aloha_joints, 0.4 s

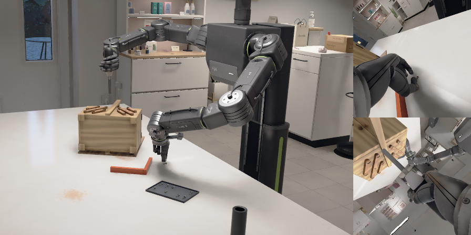R joints 112 80 -126 100 -6 46 -9, 529 -285 323, 86 48 -17, -51 84 -21, 0, tips 13 41 101, 17 46 104, 4 30 99, -11 39 103, -23 39 91. L joints 54 30 -87 86 98 -62 -77, 395 37 12, -3 1 -100, 54 84 -1, 3, tips 15 -28 90, 15 -50 92, 5 -37 62, -9 -34 55, -18 -33 50. Torso joints 746. Base. Camera 1152 1484 622, -47 -84 -26, -88 48 4
[0.946, 0.520, -1.513, 1.499, 1.713, -1.080, -1.352, 0.04, 0.015, -0.028, 0.090, 0.015, -0.050, 0.092, 0.005, -0.037, 0.062, -0.009, -0.034, 0.055, -0.018, -0.033, 0.050, 1.963, 1.395, -2.201, 1.743, -0.104, 0.810, -0.163, 0.00, 0.013, 0.041, 0.101, 0.017, 0.046, 0.104, 0.004, 0.030, 0.099, -0.011, 0.039, 0.103, -0.023, 0.039, 0.091, 0.746, 0.000, 0.000, 0.000]

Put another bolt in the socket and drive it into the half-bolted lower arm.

[0.927, 0.589, -1.496, 1.558, 1.694, -0.937, -1.050, 0.04, 0.015, -0.028, 0.090, 0.015, -0.051, 0.092, 0.005, -0.037, 0.062, -0.009, -0.034, 0.055, -0.017, -0.033, 0.050, 1.970, 1.396, -2.202, 1.745, -0.113, 0.811, -0.148, 0.00, 0.019, 0.057, 0.093, 0.017, 0.029, 0.095, 0.004, 0.029, 0.098, -0.011, 0.039, 0.103, -0.024, 0.038, 0.090, 0.745, 0.000, 0.000, 0.000]
